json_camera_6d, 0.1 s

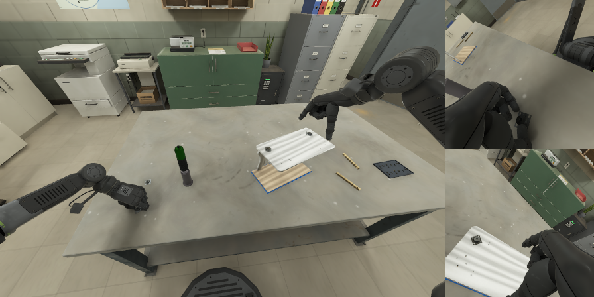R 302 -75 492, -1 72 69, -37 -64 67, 71, tips 15 -12 123, 15 105 124, 6 43 74, -10 40 66, -21 39 60. L -350 253 621, -1 73 69, -99 -8 7, 13, tips 17 -28 107, 17 -67 108, 6 -44 74, -10 -40 66, -21 -39 60. Base. Head -7 40. Camera 1373, 1 -73 -69
{"right": {"position": [0.302, -0.075, 0.492], "rotation": [-0.929, 0.250, -0.273, -0.370, -0.644, 0.669], "gripper": 0.071, "thumb": [0.015, -0.012, 0.123], "index": [0.015, 0.105, 0.124], "middle": [0.006, 0.043, 0.074], "ring": [-0.010, 0.040, 0.066], "little": [-0.021, 0.039, 0.060]}, "left": {"position": [-0.350, 0.253, 0.621], "rotation": [-0.110, 0.682, -0.723, -0.994, -0.082, 0.075], "gripper": 0.013, "thumb": [0.017, -0.028, 0.107], "index": [0.017, -0.067, 0.108], "middle": [0.006, -0.044, 0.074], "ring": [-0.010, -0.040, 0.066], "little": [-0.021, -0.039, 0.060]}, "base": [0.000, 0.000, 0.000], "head": [-0.118, 0.705]}

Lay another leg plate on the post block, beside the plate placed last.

{"right": {"position": [0.302, -0.075, 0.492], "rotation": [-0.929, 0.249, -0.274, -0.370, -0.644, 0.669], "gripper": 0.071, "thumb": [0.015, -0.012, 0.123], "index": [0.016, 0.106, 0.124], "middle": [0.006, 0.044, 0.075], "ring": [-0.010, 0.040, 0.066], "little": [-0.021, 0.039, 0.060]}, "left": {"position": [-0.351, 0.254, 0.623], "rotation": [-0.109, 0.683, -0.722, -0.994, -0.081, 0.073], "gripper": 0.013, "thumb": [0.017, -0.027, 0.107], "index": [0.017, -0.066, 0.108], "middle": [0.006, -0.044, 0.075], "ring": [-0.010, -0.040, 0.066], "little": [-0.021, -0.039, 0.060]}, "base": [0.000, 0.000, 0.000], "head": [-0.118, 0.706]}
